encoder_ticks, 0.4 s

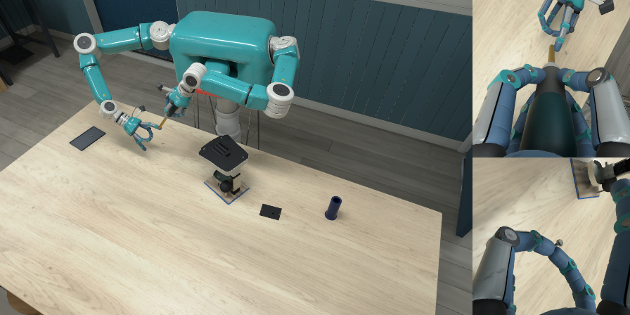R joints 59 78 -90 108 -26 35 157, 377 -226 123, 0 82 -57, 98 12 17, 0, tips 0 -5 111, 76 0 121, 0 5 111, -76 0 122. L joints 86 27 -61 103 -91 67 -18, 376 -98 311, 0 -57 -82, -34 -77 53, 23, tips 0 17 123, 16 0 123, 0 -19 122, -18 0 122. Torso joints 461. Base. Camera 1212 430 1079, -64 -21 -74, -29 96 -1
2720,2932,1022,3281,1748,2444,3830,0,0,-5,111,76,0,121,0,5,111,-76,0,122,3022,2355,1356,3221,1010,2806,1845,23,0,17,123,16,0,123,0,-19,122,-18,0,122,461,0,0,2048

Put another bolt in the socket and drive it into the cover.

2720,2932,1022,3282,1748,2443,3830,0,0,9,98,76,0,121,0,-16,90,-76,0,121,2993,2286,1301,3172,943,2760,1849,8,0,-4,110,-15,-8,101,0,14,99,11,-8,103,461,0,0,2048
